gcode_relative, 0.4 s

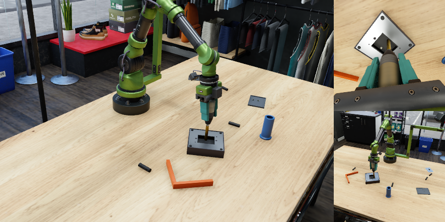R 420 -35 129, 14 -1 -99, 11 99 0, 39. Camera 931 -1023 732, -51 72 -48, 80 60 5

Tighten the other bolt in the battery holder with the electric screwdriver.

G91 G1 X0.3 Y0.0 Z-0.2 A0.0 B0.0 C0.0 S28.9
